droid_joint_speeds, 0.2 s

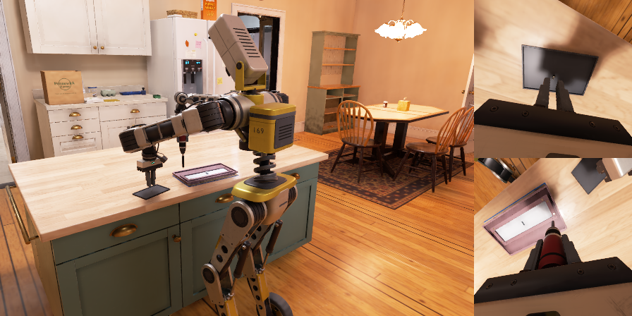R joints 85 16 -82 77 -97 95 -90, 499 -44 211, 0 0 -100, 49 87 0, 35. L joints 67 35 -88 83 -108 77 -130, 481 173 41, 1 0 -100, 1 100 0, 13. Torso joints 427. Base. Camera -730 1027 620, 60 -74 -30, -77 -63 2

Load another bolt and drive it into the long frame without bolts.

[0.00, 0.00, 0.00, 0.00, 0.00, 0.00, 0.00, 1.00, 0.13, -0.03, 0.03, -0.05, 0.10, 0.09, -0.36, 0.91, 0.000, 0.000, 0.000, 0.00]
